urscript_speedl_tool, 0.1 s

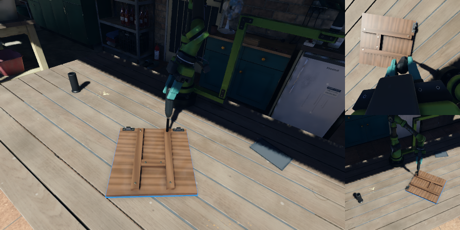R 18 372 595, -34 93 -14, -39 0 92, 29. Camera 593, 5 62 78, 100 -8 0

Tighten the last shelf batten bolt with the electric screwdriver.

speedl(in_tool([0.017, 0.000, -0.044, 0.00, 0.00, 0.00]), a=5)
rq_move(255)
